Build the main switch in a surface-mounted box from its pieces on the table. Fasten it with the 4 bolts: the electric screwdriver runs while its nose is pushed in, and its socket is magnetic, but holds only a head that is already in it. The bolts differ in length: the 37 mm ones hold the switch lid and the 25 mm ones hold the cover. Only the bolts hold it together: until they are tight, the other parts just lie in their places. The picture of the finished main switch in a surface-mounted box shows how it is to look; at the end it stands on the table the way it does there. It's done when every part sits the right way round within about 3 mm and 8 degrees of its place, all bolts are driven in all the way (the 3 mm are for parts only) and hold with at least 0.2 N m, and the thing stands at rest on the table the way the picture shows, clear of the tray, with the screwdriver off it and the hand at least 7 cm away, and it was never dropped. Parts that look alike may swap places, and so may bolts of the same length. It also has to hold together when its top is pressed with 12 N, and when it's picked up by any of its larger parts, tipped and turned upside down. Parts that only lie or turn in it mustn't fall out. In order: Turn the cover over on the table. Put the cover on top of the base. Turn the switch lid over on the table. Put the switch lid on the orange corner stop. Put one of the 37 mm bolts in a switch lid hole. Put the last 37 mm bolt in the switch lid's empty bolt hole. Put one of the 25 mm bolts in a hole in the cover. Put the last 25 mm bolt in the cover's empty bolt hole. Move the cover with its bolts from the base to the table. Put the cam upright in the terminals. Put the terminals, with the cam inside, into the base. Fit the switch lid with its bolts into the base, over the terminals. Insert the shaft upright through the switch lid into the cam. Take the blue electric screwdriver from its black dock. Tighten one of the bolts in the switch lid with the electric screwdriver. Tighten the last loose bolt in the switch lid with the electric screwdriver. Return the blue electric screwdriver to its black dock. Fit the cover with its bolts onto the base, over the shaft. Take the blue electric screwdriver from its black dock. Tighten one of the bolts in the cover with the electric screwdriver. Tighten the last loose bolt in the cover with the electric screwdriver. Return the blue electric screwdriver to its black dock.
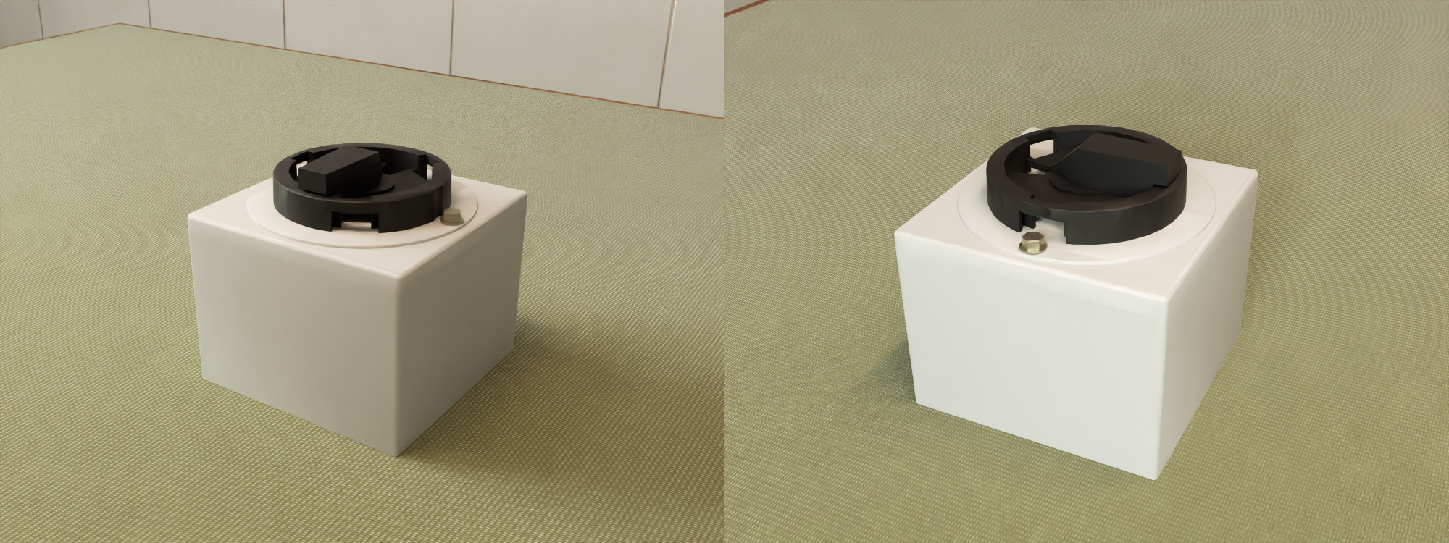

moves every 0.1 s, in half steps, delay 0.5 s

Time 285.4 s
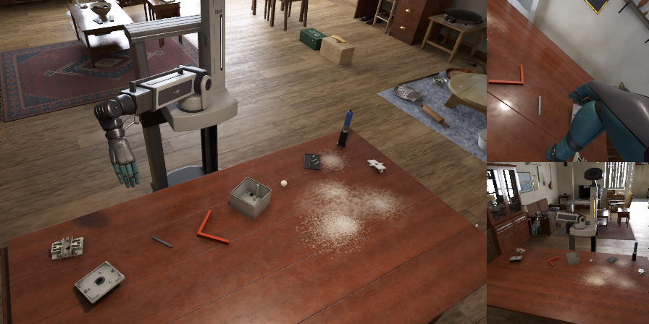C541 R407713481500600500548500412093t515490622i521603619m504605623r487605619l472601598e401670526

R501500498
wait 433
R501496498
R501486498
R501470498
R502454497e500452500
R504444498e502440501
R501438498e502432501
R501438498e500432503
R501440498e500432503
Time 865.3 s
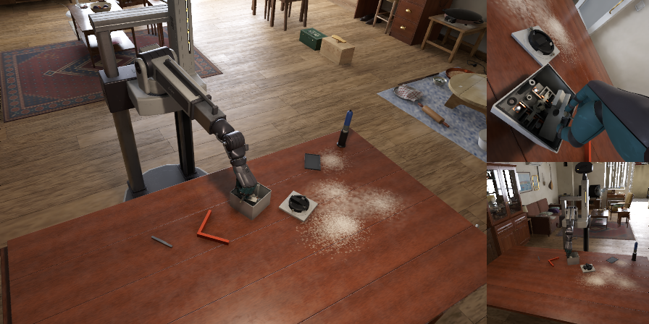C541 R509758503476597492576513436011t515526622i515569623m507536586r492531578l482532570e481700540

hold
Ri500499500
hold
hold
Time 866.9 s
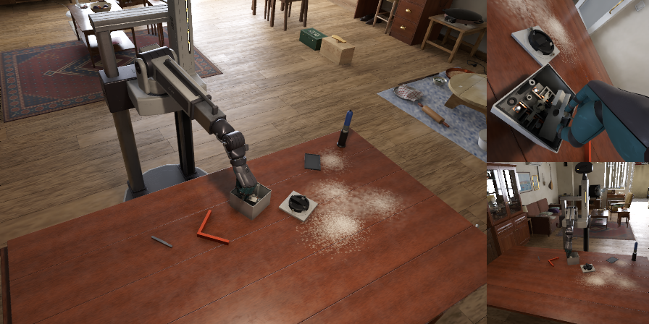C541 R509758503476597492576513436011t515526622i515569623m507536586r492531578l482532570e481700540

hold
hold
Rt500498500i500502500
R498500499
R497498500
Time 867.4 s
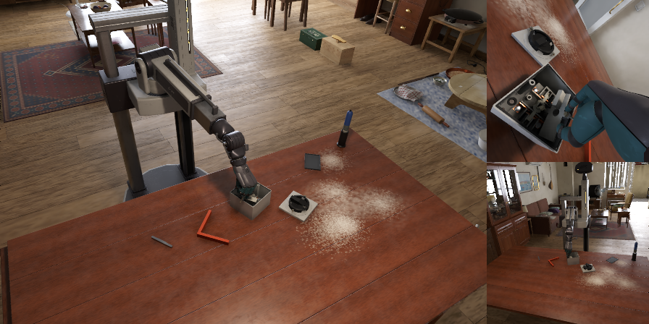C541 R509758503476597492576513436011t515526622i515569623m507536586r492531578l482532570e481700540

hold
R497500500
hold
R496500499
R496500499
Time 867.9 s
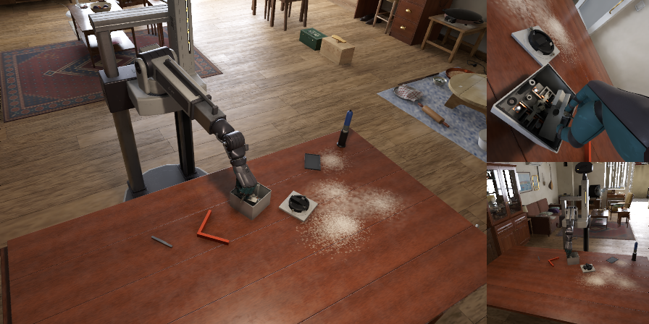C541 R509758503476597492576513436014t515525622i515571623m507536586r492531578l482532570e481700540

hold
R497500500
hold
R497500500
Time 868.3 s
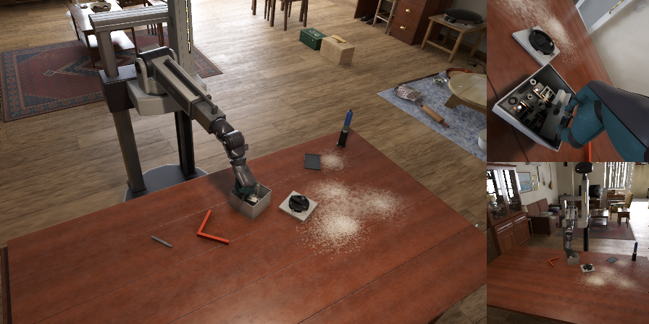C541 R508758503476597492576513436014t515524622i515571623m507536586r492531578l482532570e481700540

hold
hold
hold
hold
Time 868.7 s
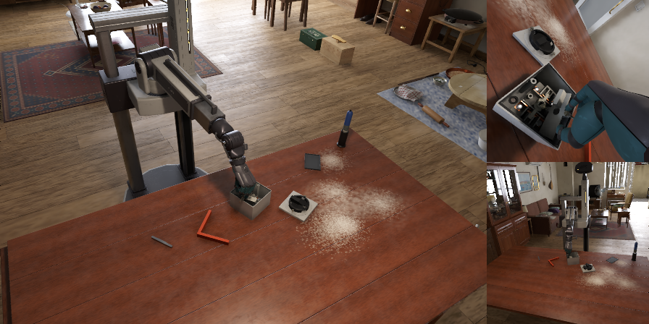C541 R508758504476597492576513436014t515524622i515571623m507536586r492531578l482532570e480700541

hold
hold
hold
Ri500499500
hold
Ri501499500
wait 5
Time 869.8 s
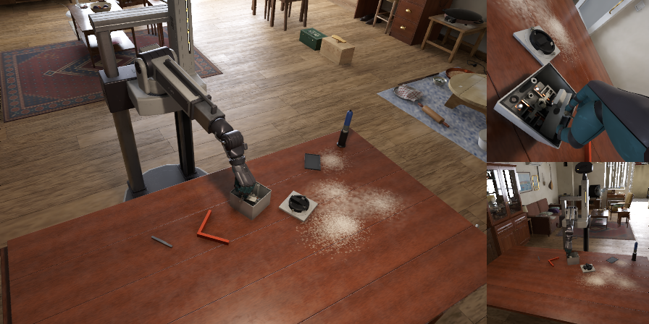C541 R508758504476597492576513436014t515524622i515571623m507536586r492531578l482532570e480700541

hold
Ri500499500
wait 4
Ri500499500
hold
hold
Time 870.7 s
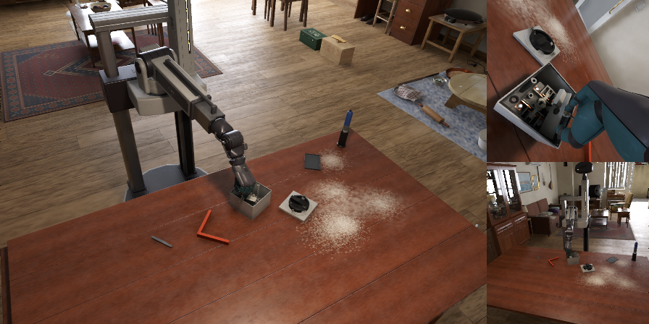C541 R508758504476597492576513436014t515524622i515571623m507536586r492531578l482532570e480700541

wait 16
Ri499500500
Ri499500500
Ri500500501
hold
hold
hold
hold
hold
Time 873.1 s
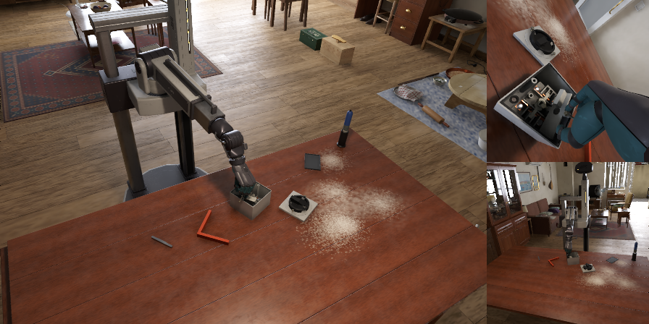C541 R508758504476597492576513436014t515524622i514571623m507536586r492531578l482532570e480700541

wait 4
Rt500499500i500500499
R502500497i501500499
R504492495
R504480495
R504472498494498501500i500501500
R506474502486496502500
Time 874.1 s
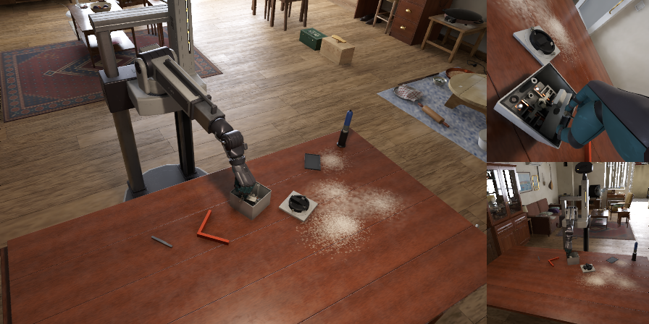C541 R508758504476597492576513436014t515524622i515571623m507536586r492531578l482532570e480700541

R513484507476494505500t500497500i499503501
R516496509470492508500
R520502510464492509500t500495500i499505500
R520504510461490509500i500503500
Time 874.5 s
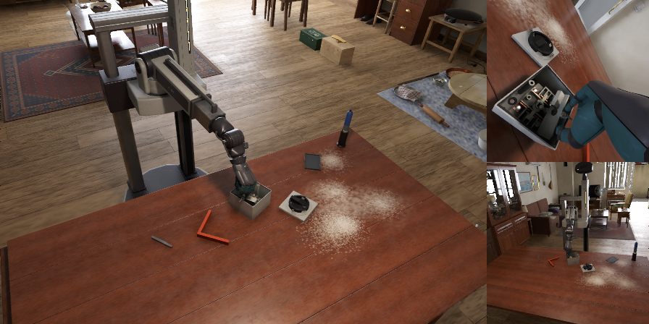C541 R509754503476596489576512437015t515524622i516571622m507536586r492531578l482532570e481697541

R519508511461490509500
R519510511463490510500
R520512510463490510500
R520514507463490507500
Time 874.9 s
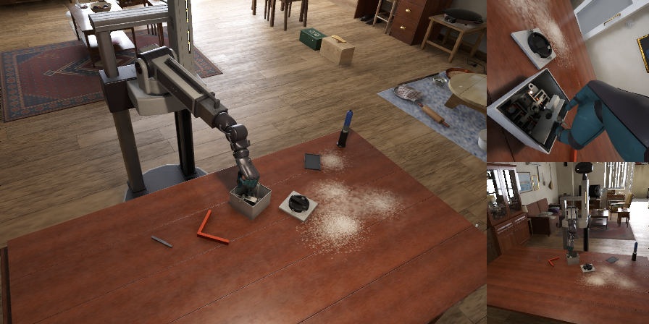C541 R512752504472591470579504439019t515521622i515574623m507536586r492531578l482532570e484699551

R520516507463490507500
R521518508461490509500
R519518504466490510500
R515514503473492507500
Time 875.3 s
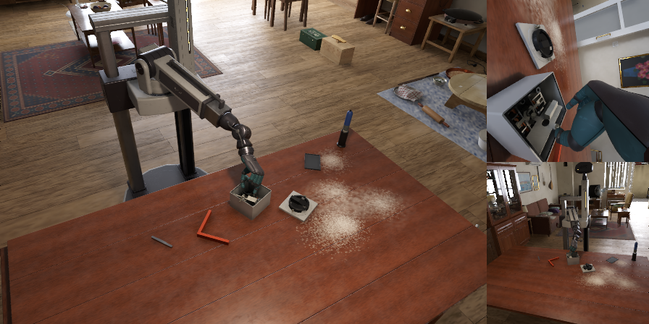C541 R516754506470577444583493445023t515518622i515577623m507536586r492531578l482532570e487708562

R509510501482494504500
hold
hold
hold
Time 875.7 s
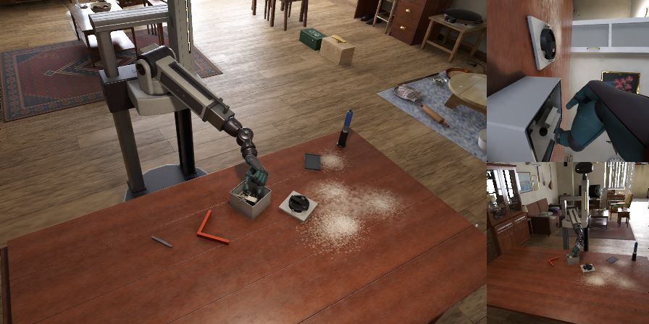C541 R521757507470556423588484455023t515518622i515577623m507536586r492531578l482532570e490719569

hold
hold
hold
hold
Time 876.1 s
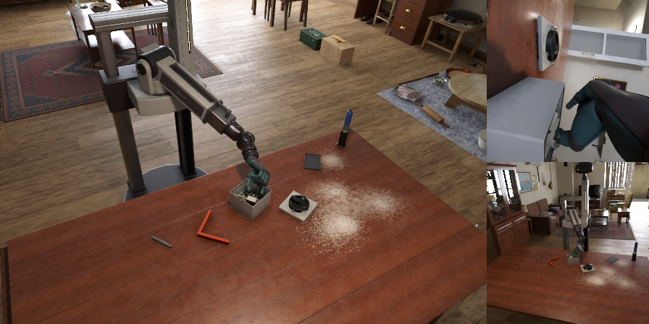C541 R522758508471551419589483458023t515518622i515577623m507536586r492531578l482532570e491723571

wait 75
R500502497
R496506495500502500500
R496508492
R496510492502502501500
R496510492
R496510492
R496508492502500501500
R496508492
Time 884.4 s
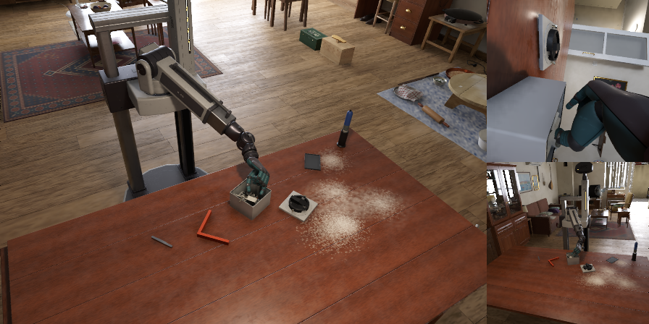C541 R521759507470551419589483457023t515518622i515577623m507536586r492531578l482532570e491724570

R496510492502502501500
R496510492
R496508492
R495506494
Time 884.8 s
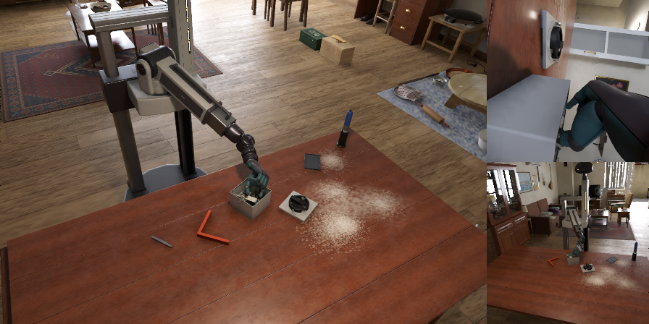C541 R521761506469552420589484456023t515518622i515577623m507536586r492531578l482532570e491725569

R495506494
R495506494
R496506492
R496504492
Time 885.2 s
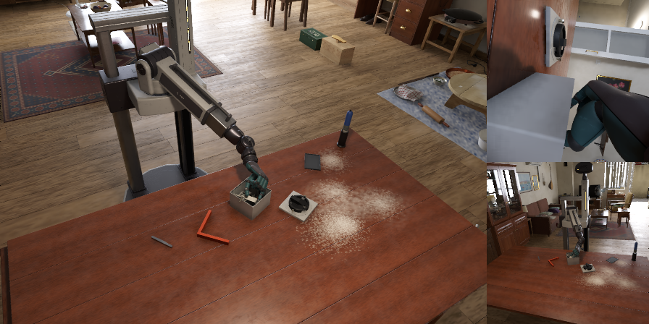C541 R520762505469552421588485455023t515518622i515577623m507536586r492531578l482532570e491727568

R495504494
R496504495
hold
hold
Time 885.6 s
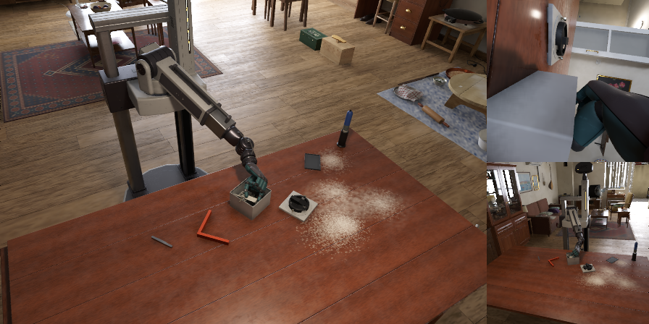C541 R519764504469552421588485455023t515518622i515577623m507536586r492531578l482532570e491728567

hold
hold
Ri500501499
hold
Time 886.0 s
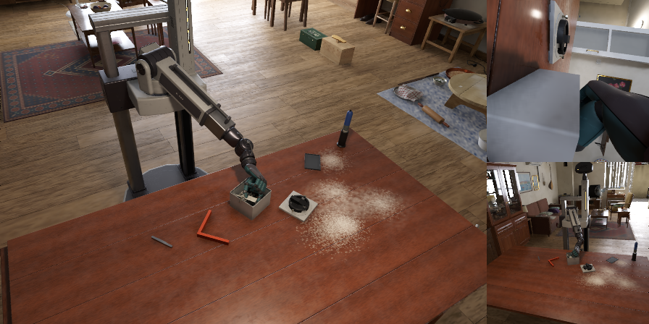C541 R519764503469552421588485455023t515518622i515577623m507536586r492531578l482532570e490728566

hold
hold
hold
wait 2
Ri500501501
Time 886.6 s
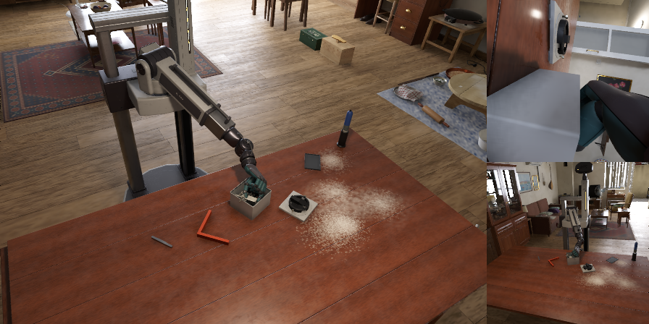C541 R519764503469552421588485455023t515518622i515577622m507536586r492531578l482532570e490728566

hold
hold
Ri499501500
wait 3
Ri500501500
hold
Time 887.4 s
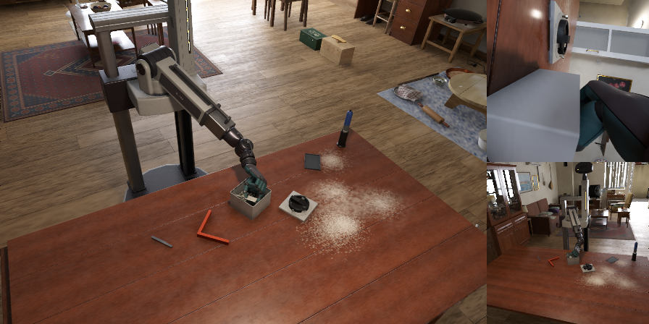C541 R519764503469552421588485455023t515518622i515577623m507536586r492531578l482532570e490728566

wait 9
Ri501500499
hold
hold
hold
Ri499500501
hold
hold
R498502496t501503500i500497500
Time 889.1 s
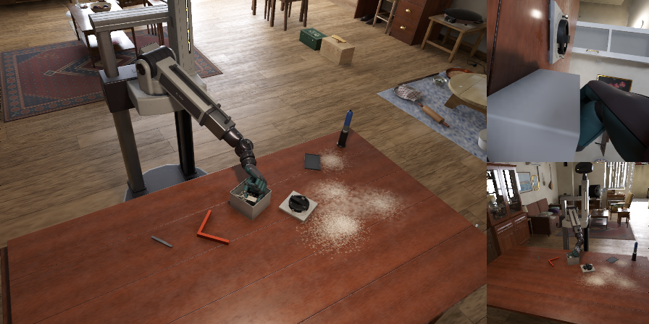C541 R519764503469552421588485455023t515518622i516577622m507536586r492531578l482532570e490728566

Rt500502500i500503500
Rt500504500i500497500
R497500498i500496500
Rt500502500
Ri500495499
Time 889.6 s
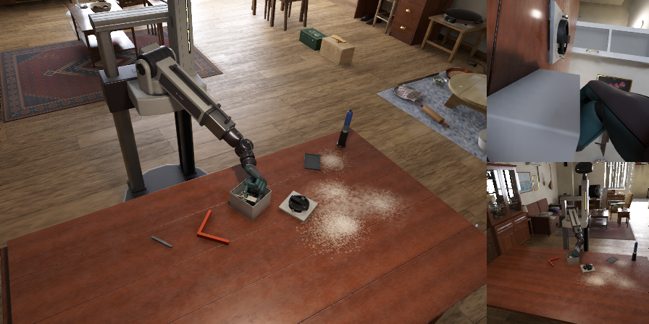C541 R519764503469552421588485455023t515518622i515577623m507536586r492531578l482532570e490728566

hold
hold
Ri501498500
Rt501504499i501495500m500499498r500500498l501500499
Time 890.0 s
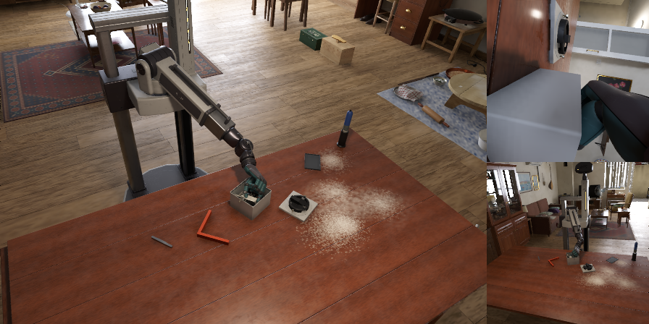C541 R518765503469552421588485455019t515521622i515576623m507536586r492531578l482532570e490728566

Rt501506499i501494500m500498496r500499496l501499497
Rt501508498i501490499m500498496l502499496
Rm500498496r500499496l502499496
Rt501508498i501490499m500498496r500499496l502500496
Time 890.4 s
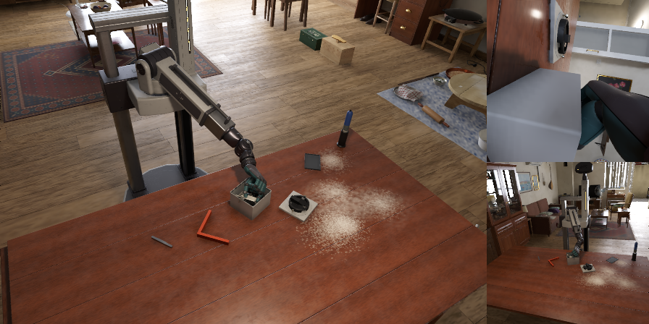C541 R518765503469552421588485455019t515521622i515574623m507536586r492531578l482532570e490728566

Rm500498496r500499496l501499496
Rm500499496r500499496l501499496
Rm500499496r500499496l501499496
Rm500499496r500499496
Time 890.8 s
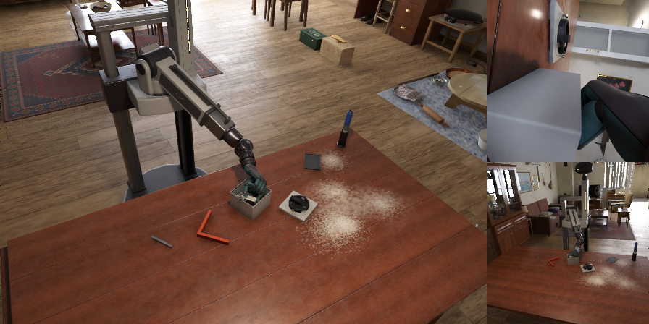C541 R518765503469552421588485455017t515522622i515574623m507534583r492530574l483531567e490728566

Rm500499496r500499496l500500498
Rm500499496r500500496l500500498
Rm500500497r500500496
Rm500500497l500501499
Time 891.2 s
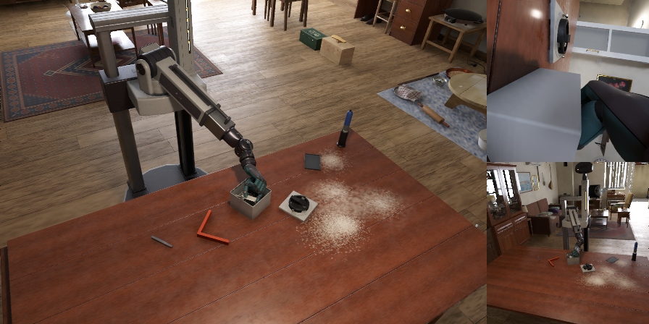C541 R518765503469552421588485455015t515523621i515574623m507532578r492529570l484530562e490728566

Rm500501498r500500497l500501499
R500496497m500501498
R501492498
R500488500
R502486501
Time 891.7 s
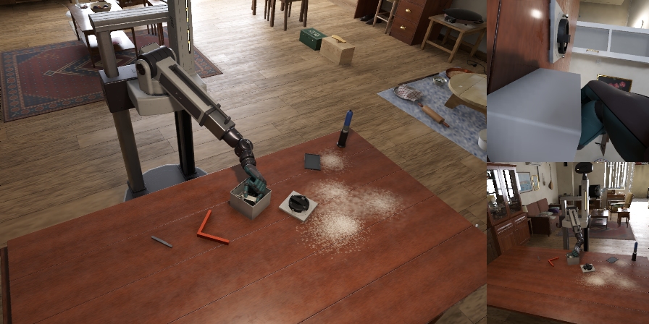C541 R518765503469552421588485455015t515523621i515574623m507531572r492528565l483530558e490728566

R502484501t500508499
R503484502t500508499
R505482504504500498500i501492499
R509480504508500496500
R510480507508500496500
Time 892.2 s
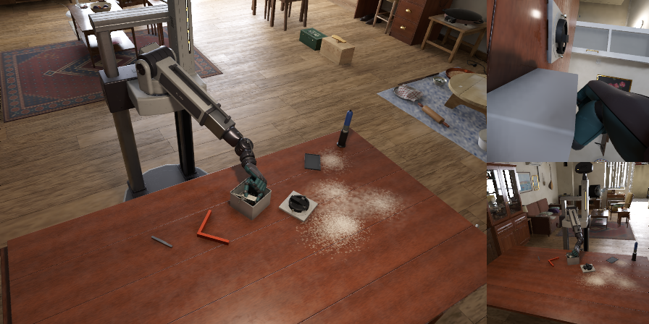C541 R519762503469552421588485455014t516523621i515572623m507532570r492529563l483531557e490726566

R510482507508500496500
R508482506509502494500
R508484503510502493500
R506488502510500493500
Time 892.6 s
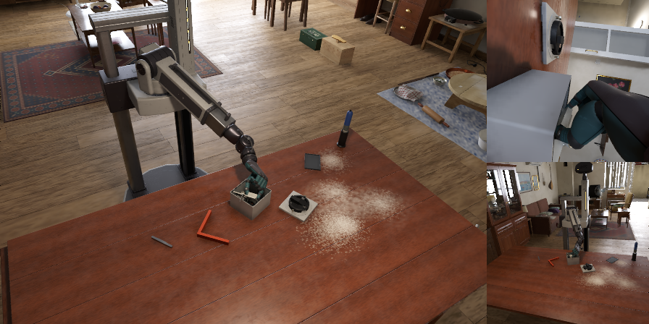C541 R520759504469554422588485455014t516523622i515572623m507532570r492529563l483531557e491722567

R504490501509500494500
R500494500509502494500
R498496499510502493500
R500496497510500493500
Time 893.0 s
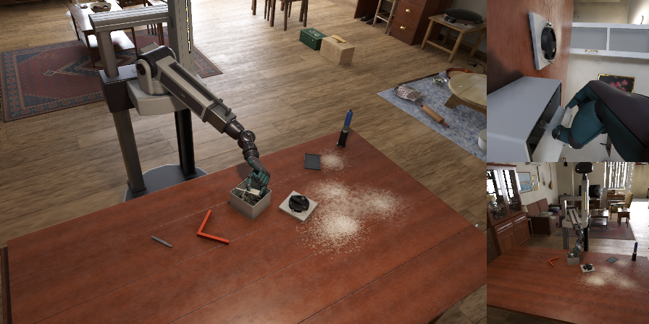C541 R522756506471560425587485453014t516523622i515572623m507532570r492529563l483531557e492717567

R501496496512500494500
R500498497512500494500
R500498497512502494500
R500498497510502493500
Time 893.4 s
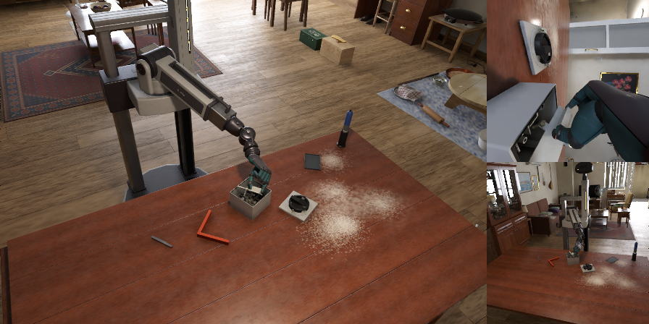C541 R523754507473566430586484452014t516523622i515572623m507532570r492529563l483531557e491714566

R501496498510500493500
R500496497510500493500
R500498497512500494500
R498500496511502495500
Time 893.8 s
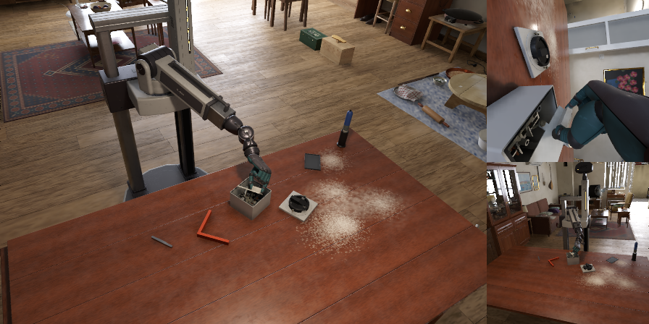C541 R523754507476574437585484450014t516523622i515572623m507532570r492529563l483531557e491711564

R500498497509502494500
R500498497510500493500t499509498
R497498498512500494500
R495498496512500494500
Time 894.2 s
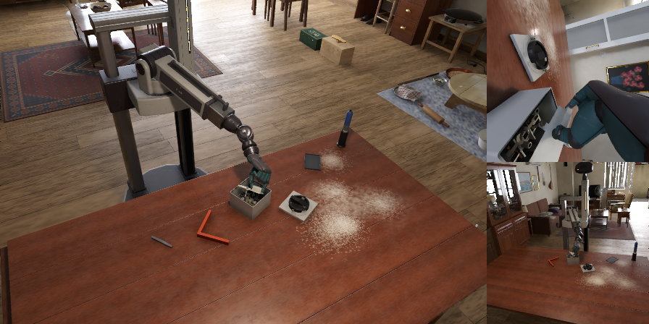C541 R524753507480579442584484448014t516523622i515572623m507532570r492529563l483531557e489709562

R498498496510502493500
R498498496510502493500t501508498
R498500496510500493500
R498500496512500494500
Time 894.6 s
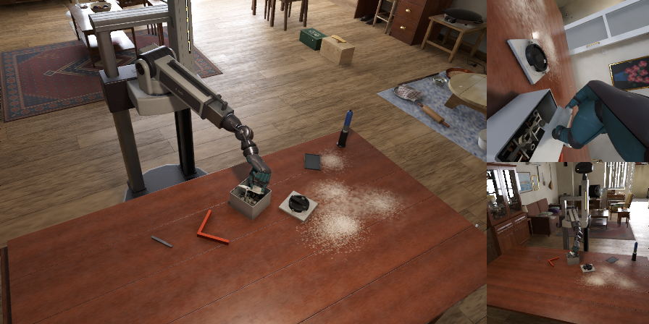C541 R524753507483584449583484446014t515523622i515572623m507532570r492529563l483531557e488707560

R499498494511502495500
R498498496509502494500
R498498496510500493500
R498498496510500493500
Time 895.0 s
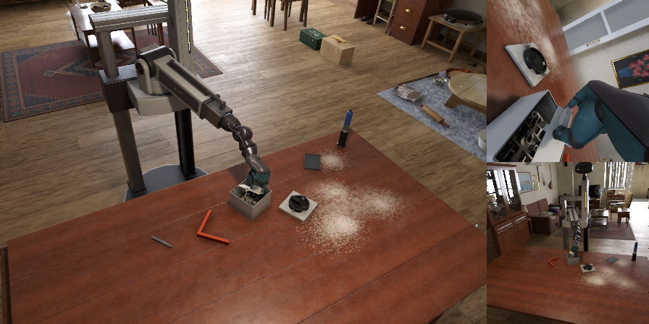C541 R524753507486588454582484445014t515523622i515572623m507532570r492529563l483531557e487705557

R496498495512502494500
R496500495512502494500
R498500496510500493500
R498500496510500493500
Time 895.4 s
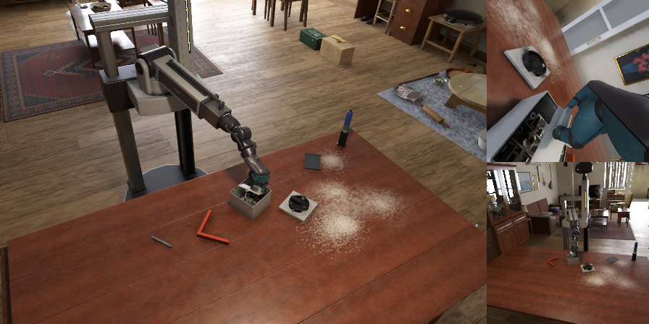C541 R524753506490592462581485443014t515523622i515572623m507532570r492529563l483531557e486704555

R496498495512500494500
R497500493512502494500
R496500495510502493500
R496500495509500494500t501508498
